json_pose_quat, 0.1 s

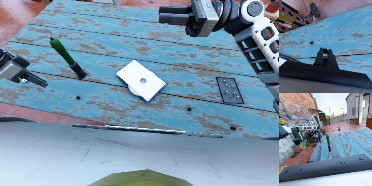R 421 -39 1072, 1 100 0, 100 -1 -1, 27. L 296 419 867, 0 -25 -97, 57 79 -20, 15. Base. Head 4 64. Camera 102 4 1230, 44 3 -90, 7 -100 0
{"right": {"position": [0.421, -0.039, 1.072], "rotation": [0.500, -0.502, -0.497, -0.501], "gripper": 0.027}, "left": {"position": [0.296, 0.419, 0.867], "rotation": [0.039, 0.299, 0.946, -0.118], "gripper": 0.015}, "base": [0.000, 0.000, 0.000], "head": [0.070, 1.118]}

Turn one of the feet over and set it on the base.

{"left": {"position": [0.296, 0.366, 0.889], "rotation": [0.037, 0.172, 0.964, -0.202], "gripper": 0.000}}
